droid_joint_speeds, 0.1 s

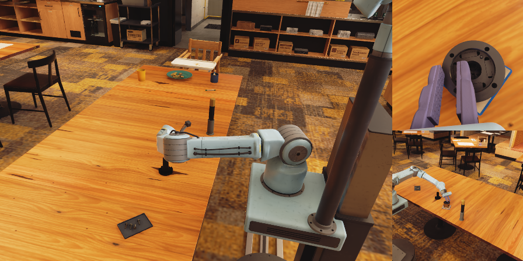R joints -19 92 -67 91 -138 -41 90, 526 -322 73, -29 -77 -57, -94 35 0, 16. Torso joints 585. Base. Camera 219 942 881, 17 -85 -49, -97 -22 4

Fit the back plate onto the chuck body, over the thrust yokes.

[-0.03, -0.02, 0.00, 0.06, 0.00, 0.03, -0.03, 0.78, 0.000, 0.000, 0.000, 0.00]
